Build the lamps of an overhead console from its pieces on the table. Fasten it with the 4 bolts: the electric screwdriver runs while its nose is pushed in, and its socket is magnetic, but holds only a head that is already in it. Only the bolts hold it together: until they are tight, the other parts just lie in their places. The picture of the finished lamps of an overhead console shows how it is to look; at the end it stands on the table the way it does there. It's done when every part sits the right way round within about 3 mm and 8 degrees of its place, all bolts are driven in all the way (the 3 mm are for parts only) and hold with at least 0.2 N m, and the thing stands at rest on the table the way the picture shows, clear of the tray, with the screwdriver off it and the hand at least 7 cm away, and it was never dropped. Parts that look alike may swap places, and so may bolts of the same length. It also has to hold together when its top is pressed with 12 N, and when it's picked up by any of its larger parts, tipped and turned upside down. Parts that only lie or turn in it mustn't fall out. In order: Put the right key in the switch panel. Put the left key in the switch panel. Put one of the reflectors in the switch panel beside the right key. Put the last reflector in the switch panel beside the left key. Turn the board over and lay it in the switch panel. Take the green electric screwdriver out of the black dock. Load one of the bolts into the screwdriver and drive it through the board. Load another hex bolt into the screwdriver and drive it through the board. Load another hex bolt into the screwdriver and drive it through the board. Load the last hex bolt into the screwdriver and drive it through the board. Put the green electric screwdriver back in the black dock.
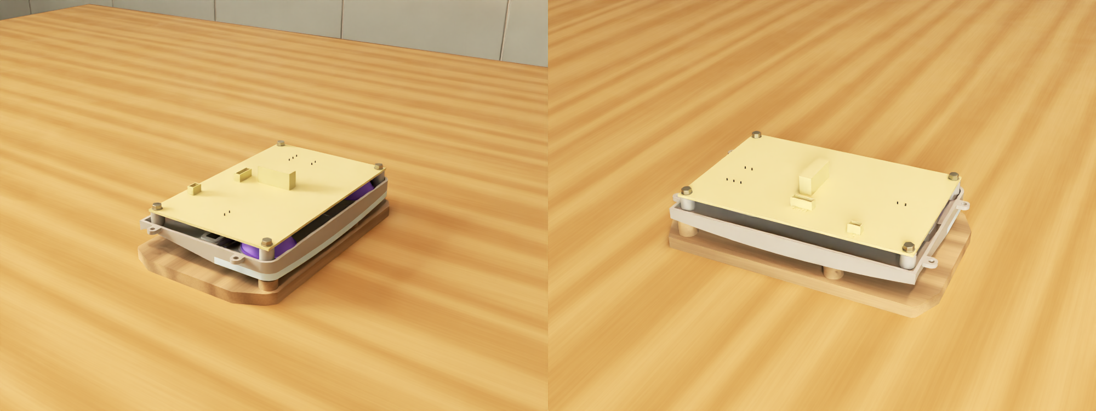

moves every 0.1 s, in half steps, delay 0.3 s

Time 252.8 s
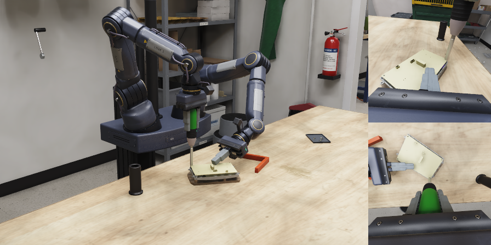C516 R506612631500600500433500425035e440521659 L526644632431536437432499574000e574569725

hold
hold
R497506501
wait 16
Re532480534
hold
R499506502
hold
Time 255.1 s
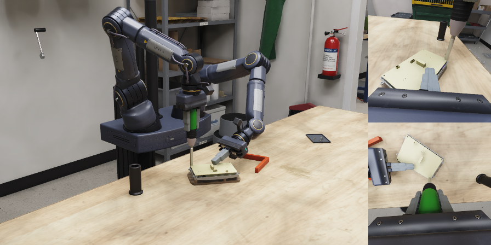C516 R506612631500600500433500426035e440521659 L526644632431536437432499574000e574569725

hold
R497506501
hold
hold
hold
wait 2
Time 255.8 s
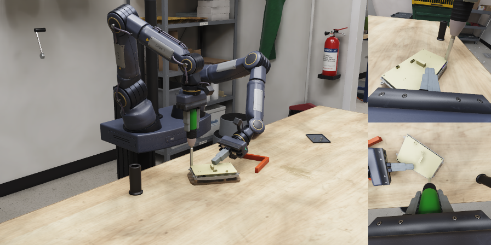C516 R506612631500600500432500426035e444519664 L526644632431536437432499574000e574569725

hold
R497500501
R497492501
R497482501
R499476502
R499460502 L500514504
R499450502
R497444501 L500506504
R499442502 L500494504
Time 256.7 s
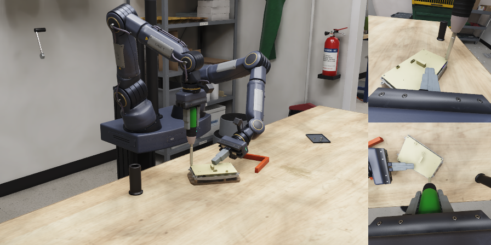C516 R506610631500600500432500426035e443518665 L526644632431536437432499574000e574569725

R499448502 L502472505
R499464502 L506448507503498499500
R499480502 L526452521511492500500
L552474542525486501500
L574494557533480503500
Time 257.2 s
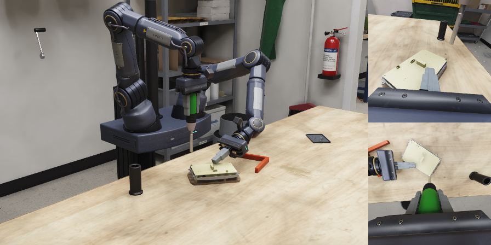C516 R506597631500600500433500426035e440517668 L526643632431537437432499573000e573567726

L582502565535476503500
L585508568537476504500
L582508565537476504500
R499496502 L582508565537476504500
L579508566537476504500
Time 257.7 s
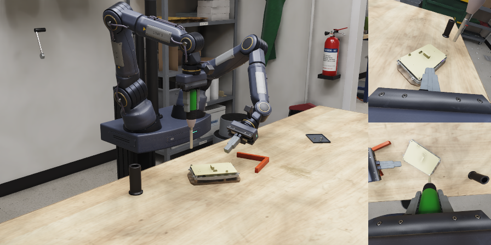C516 R506595631500600500432500426035e440517668 L540636643439549438423483562000e571551734

L581508567535478503500
L583506567536476501500
L581506567536476501500
L581506567534474501500
L583508567533472503500
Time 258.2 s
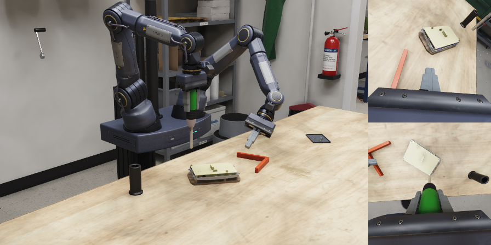C516 R506595631500600500432500426035e440517668 L561639659450567445414464535000e567542740

L582506569532472500500
L582506569530470499500
L580506569529470497514
L582506569527468496506
L581504567526468493507
